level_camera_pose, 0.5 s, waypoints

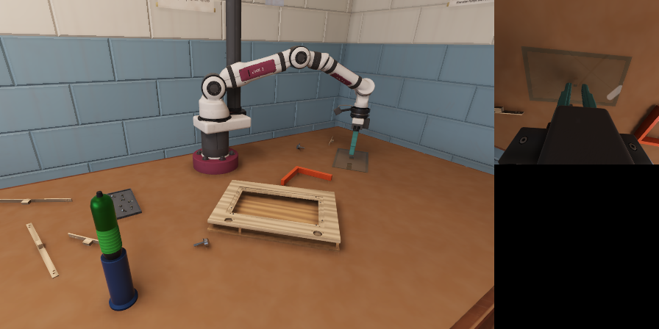R 428 386 1027, -2 100 -1, -38 -1 -92, 20. Camera 426, 1 40 91, 100 -2 0
R607597507498600499462499408020

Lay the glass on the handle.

R608602507499600500462500408020
